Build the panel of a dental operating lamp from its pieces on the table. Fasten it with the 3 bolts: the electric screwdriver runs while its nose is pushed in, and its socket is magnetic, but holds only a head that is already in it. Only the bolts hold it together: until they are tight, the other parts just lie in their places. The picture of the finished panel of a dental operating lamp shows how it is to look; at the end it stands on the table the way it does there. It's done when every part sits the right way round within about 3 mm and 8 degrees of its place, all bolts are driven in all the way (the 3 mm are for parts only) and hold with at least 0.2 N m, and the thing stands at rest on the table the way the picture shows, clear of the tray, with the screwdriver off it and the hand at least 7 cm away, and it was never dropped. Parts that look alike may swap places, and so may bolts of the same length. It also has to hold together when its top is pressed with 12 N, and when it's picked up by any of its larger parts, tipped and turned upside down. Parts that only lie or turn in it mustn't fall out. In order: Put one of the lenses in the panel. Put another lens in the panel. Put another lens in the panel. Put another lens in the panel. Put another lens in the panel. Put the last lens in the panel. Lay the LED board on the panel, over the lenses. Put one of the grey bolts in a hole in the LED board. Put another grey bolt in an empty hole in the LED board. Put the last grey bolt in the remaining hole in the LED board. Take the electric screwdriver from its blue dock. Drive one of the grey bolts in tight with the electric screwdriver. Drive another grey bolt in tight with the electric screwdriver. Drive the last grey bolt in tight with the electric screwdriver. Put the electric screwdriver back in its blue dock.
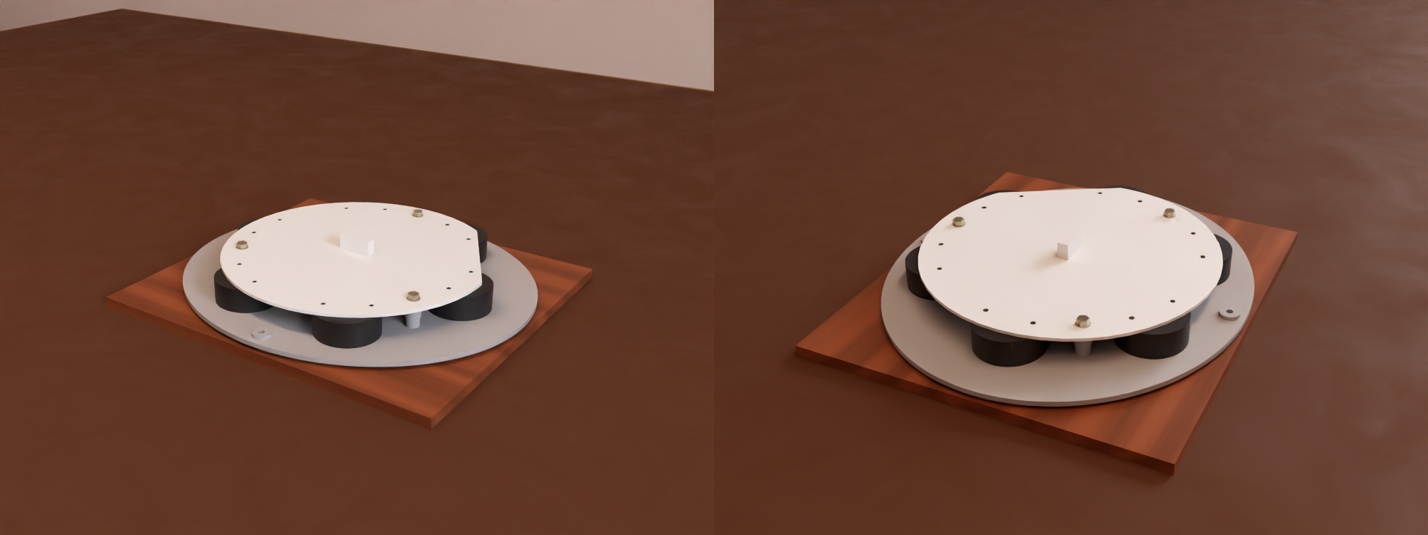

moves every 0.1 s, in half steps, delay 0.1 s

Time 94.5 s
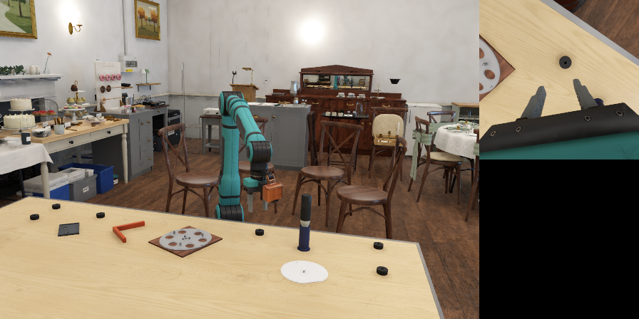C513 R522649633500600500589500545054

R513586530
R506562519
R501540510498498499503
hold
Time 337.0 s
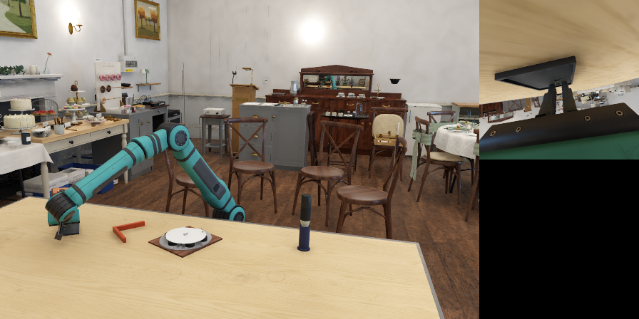C513 R326669647473561575406501465009

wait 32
R503498504
R503490504
R503480504
R508460502
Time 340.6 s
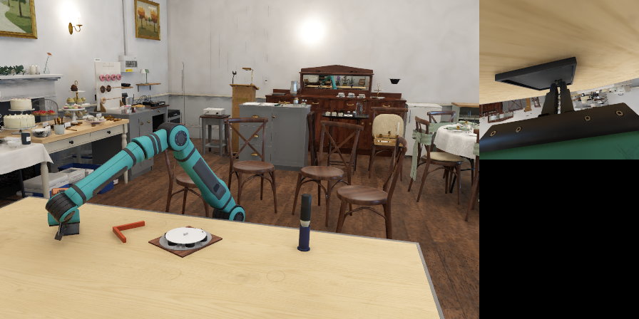C513 R326669648473561575406501465006

R519442499497498501500
R544436494492496498500
R572438489487494495500
R600450488480490491500
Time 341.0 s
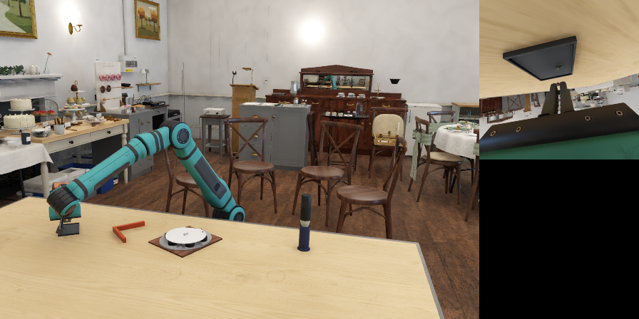C513 R330661647472562573407501464006

R620462485471486487500
R631476485464482483500
R636486485460482481500
R635494482459482480500
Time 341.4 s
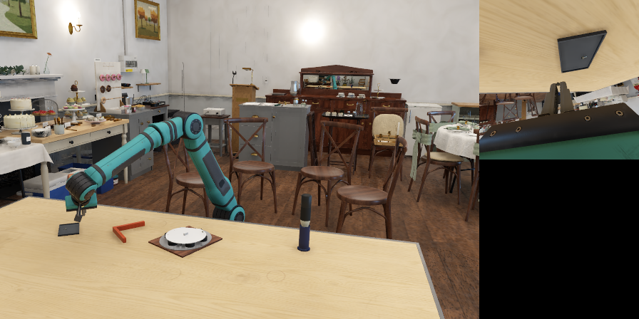C513 R349655644471575560410501456006

R635496482458480477500
R635498482459480475500
R637496483460480474500
R635496482461480472500
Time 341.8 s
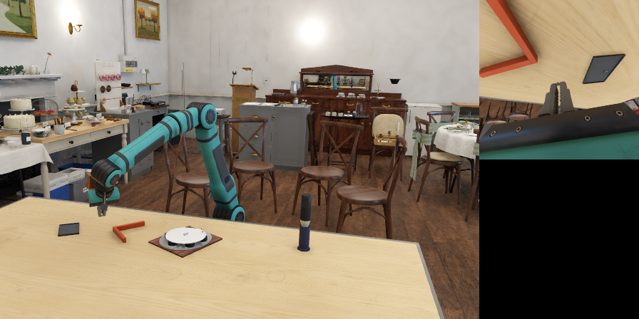C513 R371655641476589539416500447006

R636496480461480472500
R636496480463480471500
R636496480463480471500
R636496480464480469500
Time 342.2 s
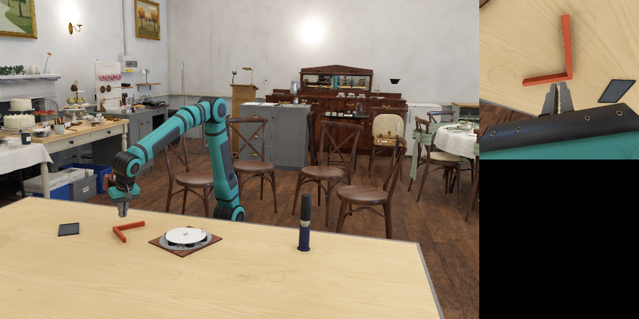C513 R392655638487598517422501437006

R634496479465480468500
R636498480465480468500
R638502479468480467500
R638506479472482471500
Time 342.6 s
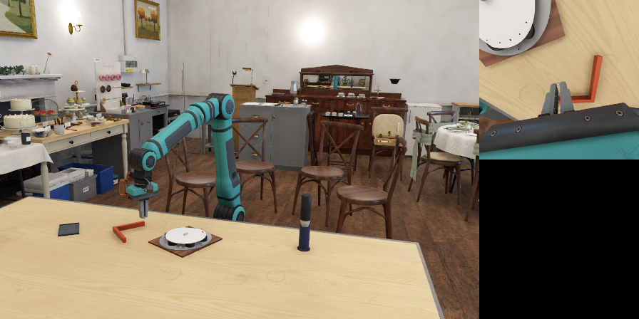C513 R414655634503600498430500429006

R631512480478486477500
R611520485486490483500
R583526490492496489500
R551530494
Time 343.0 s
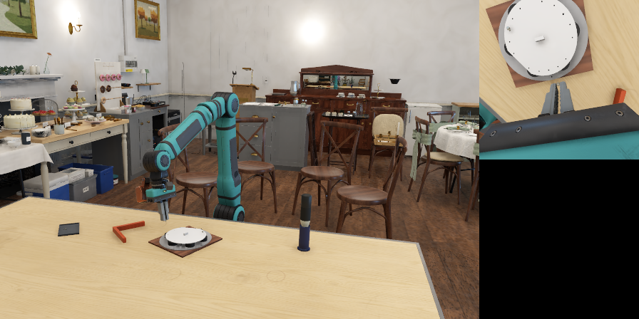C513 R434657631515598487435500424006

R526530498497500496500
R512522499
R504512502
hold
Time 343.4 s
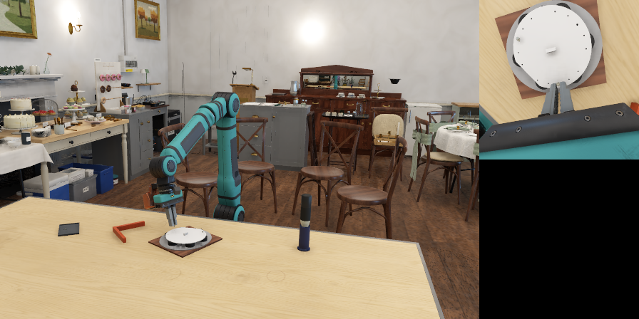C513 R439662630517597486436501424006

hold
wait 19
R502500501
R502504501
R501506503
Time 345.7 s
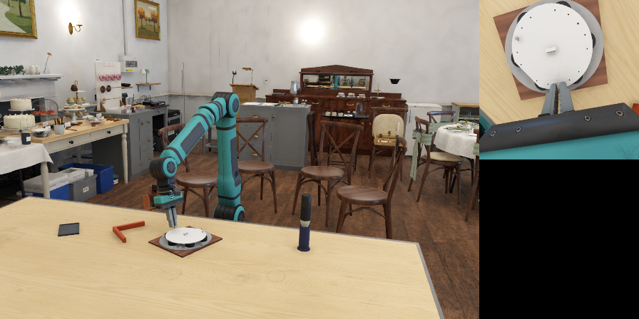C513 R439662630517597486436501424006

R501506503
R501504503
R501502503
R501502503
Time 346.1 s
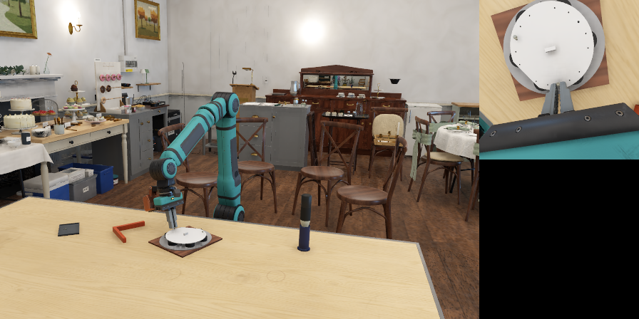C513 R439664630517597486436501424006

hold
R499502502
R499502502
R499502502
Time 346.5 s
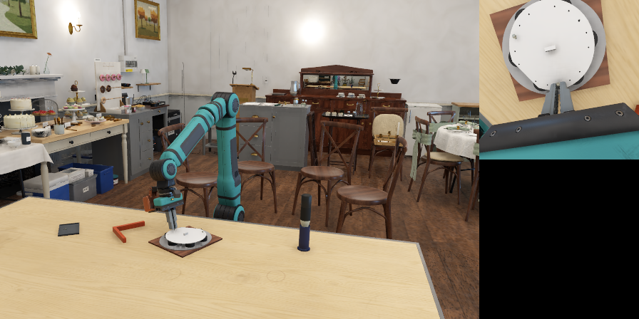C513 R439664631517597486436501424006

R501502503
hold
hold
hold
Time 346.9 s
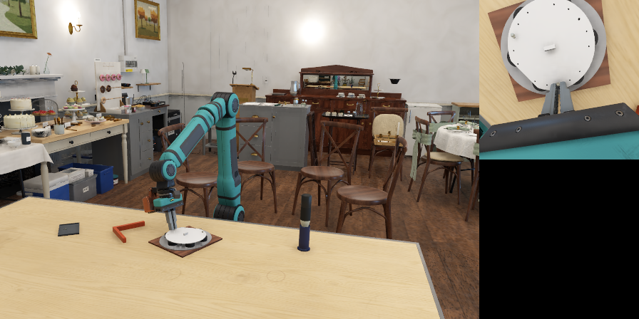C513 R439665631517597486436501424006

hold
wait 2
R502498501500500500514
R502498501500500500507
hold
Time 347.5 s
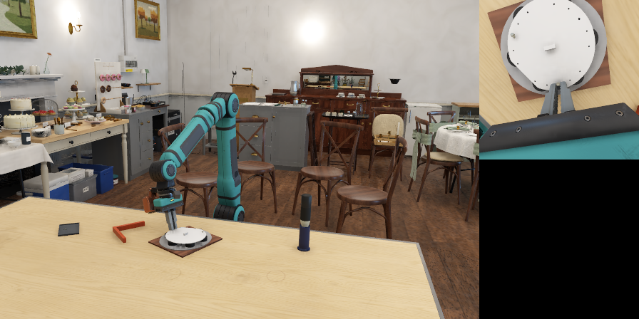C513 R439665631517597486436501424020

hold
hold
hold
hold
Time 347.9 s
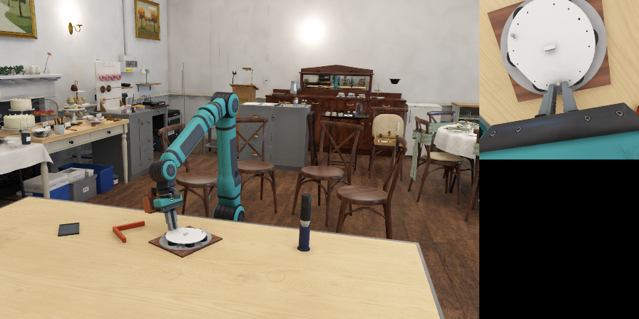C513 R439665631517597486436501424013

hold
hold
hold
hold
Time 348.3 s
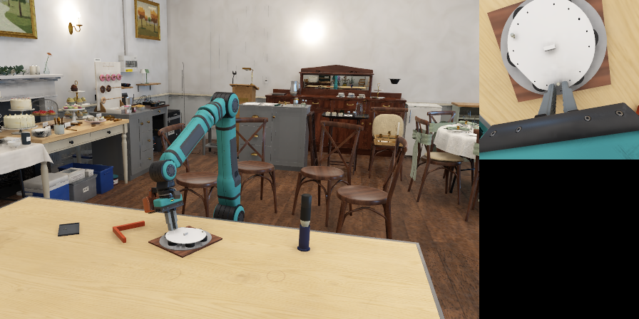C513 R439665631517597486436501424013

hold
hold
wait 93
R501494503
R501486503
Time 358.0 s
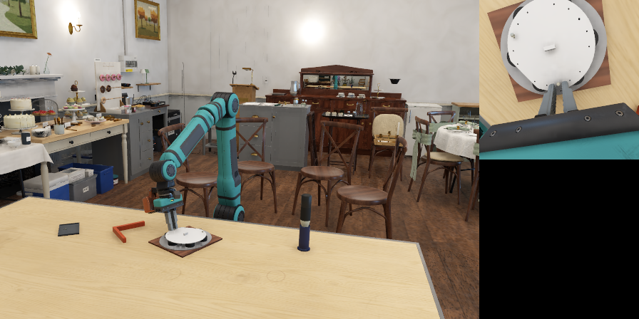C513 R439665631517597486436501424013

R499476502
R492466502499498502500
R478462504
R451466506501496503500
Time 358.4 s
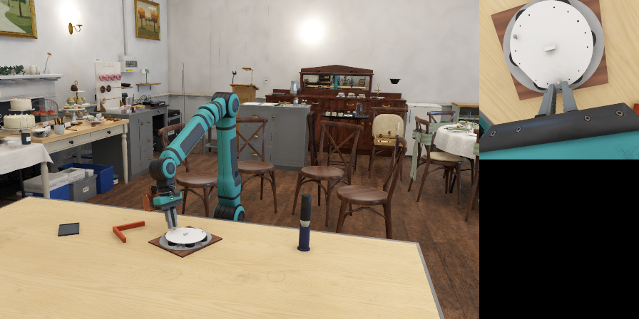C513 R438662631517598486436500423013

R425474509502492501505
R396482512503484504500
R376488515504476505500
R366490516505468507500
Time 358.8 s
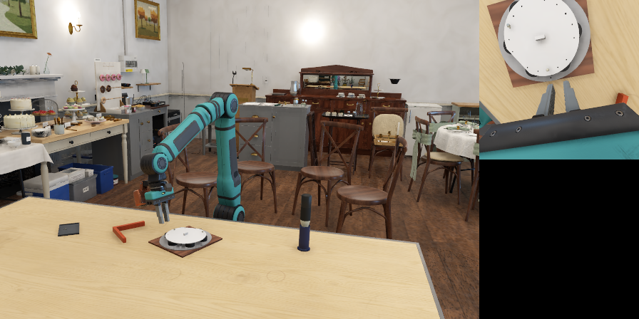C513 R425658632517598488440500420018

R362494516504464509500
R357498516504462509500
R355498515504462509505
R354500517503462511500
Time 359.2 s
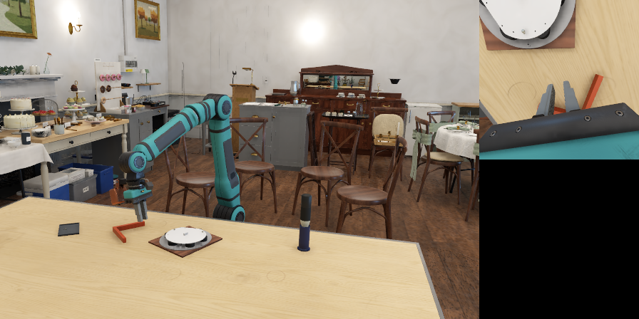C513 R403657634515599493457500410020

R357498516503462511500
R357498516503462511500
R355498515503460511500
R355498515502460513500
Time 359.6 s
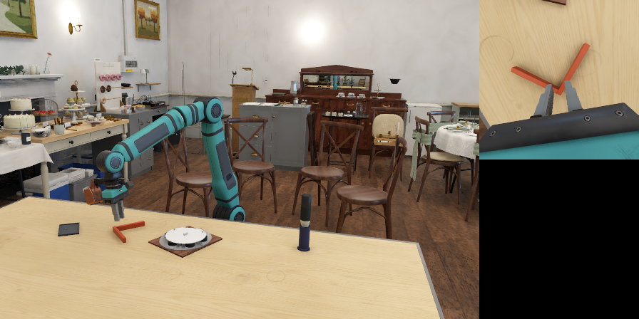C513 R379658636511599497478500403023

R355498515501460512505
R355498515501462512500
R354500517499462511497
R357506516499466511500
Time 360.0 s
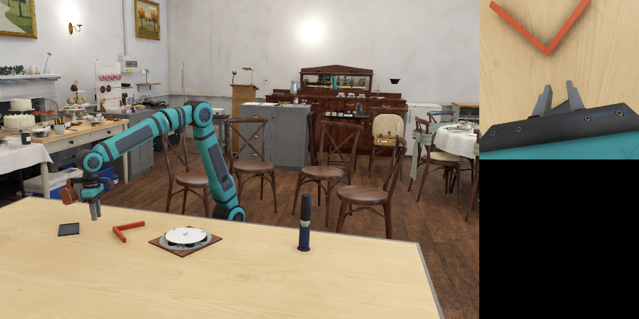C513 R355658638505600500500500400028

R365514514500470509500
R384524512501478507500
R408532510500486504500
R442532507
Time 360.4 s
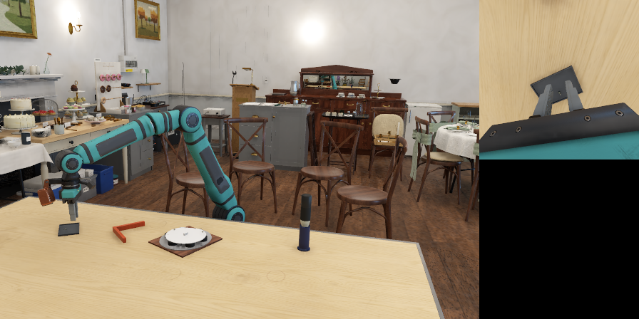C513 R336660640502600500515500401025

R469526503
R489516503
hold
hold
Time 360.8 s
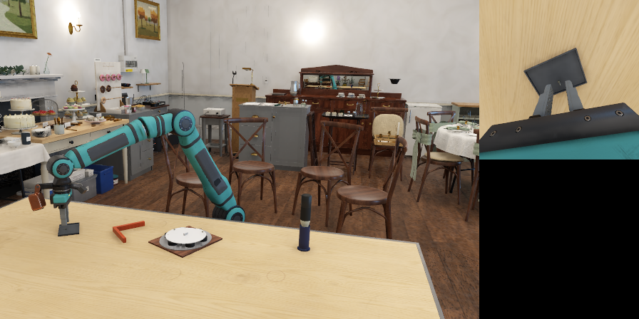C513 R328665641501600500517500402025

hold
hold
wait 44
R502498501499498502497
R502500501499496502496
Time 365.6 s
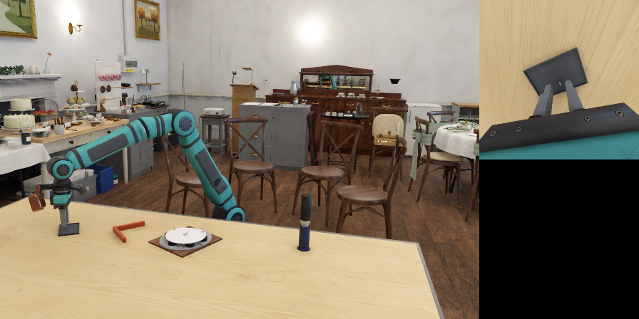C513 R328666641501600500518499402022

R502506501500494500497
R502510501
R502514501500496500497
R502514501500498500500
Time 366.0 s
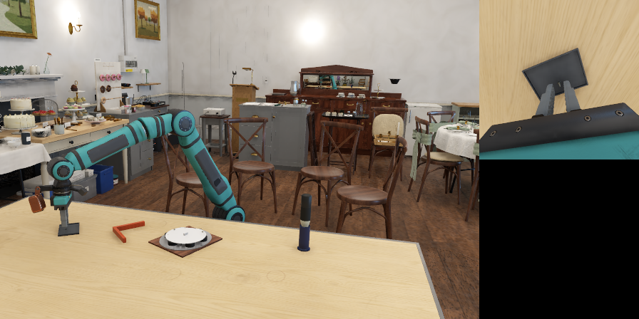C513 R328667640501600500520500402016

R504512502500500500497
R502512501500500500500
R502510501
R502508501
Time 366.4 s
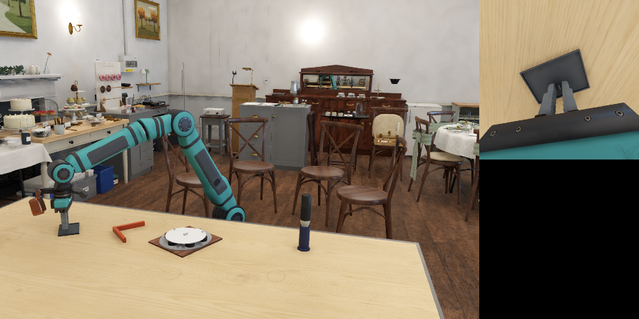C513 R329670640501600500521500402013

R501504503
R501502503
R501502503500500500503
R501500503500500500497
